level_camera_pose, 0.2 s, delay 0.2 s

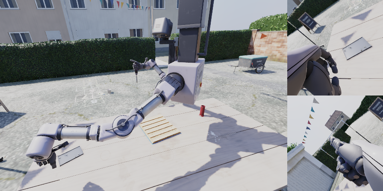R -108 266 1331, -23 -5 -97, -97 -7 24, 0, tips 65 95 80, 21 35 64, 5 31 58, -11 29 54, -27 37 67. L -481 569 458, 0 100 0, 73 0 -69, 0, tips 15 -35 108, 22 -57 110, 5 -43 74, -11 -40 66, -27 -38 60. Base. Camera 734, -2 41 91, 100 5 0
R473566583477495403403493524000t500500500i500500500m500500500r500500500l500500500 L380642365500600500573500431000t500500500i500500500m500500500r500500500l500500500 B500500500

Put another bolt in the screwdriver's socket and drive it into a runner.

R473566583477495403403492523000t499500500i500503497m500504498r500501498l500500498 B485544437
